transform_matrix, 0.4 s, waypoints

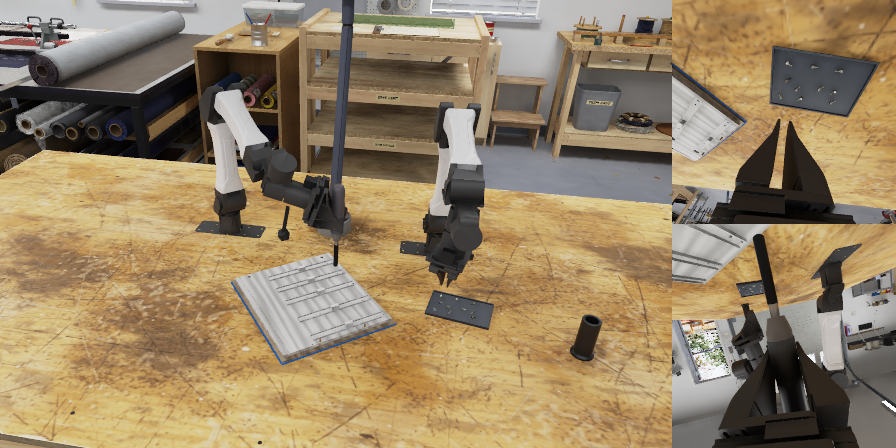R 261 53 166, -13 94 -32, -99 -13 3, 31. L 336 315 88, 11 -13 -98, 28 95 -10, 11. Camera 1373 222 798, -86 -14 -49, -17 99 2
right matrix: 0.017 -0.991 -0.133 0.261 -0.321 -0.131 0.938 0.053 -0.947 0.026 -0.320 0.166; gripper: 0.031
left matrix: -0.952 0.283 0.113 0.336 0.268 0.954 -0.133 0.315 -0.146 -0.096 -0.985 0.088; gripper: 0.011

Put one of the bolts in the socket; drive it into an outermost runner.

right matrix: 0.018 -0.991 -0.133 0.261 -0.320 -0.132 0.938 0.053 -0.947 0.025 -0.319 0.166; gripper: 0.027
left matrix: -0.990 0.140 0.009 0.335 0.140 0.990 -0.006 0.352 -0.010 -0.005 -1.000 0.061
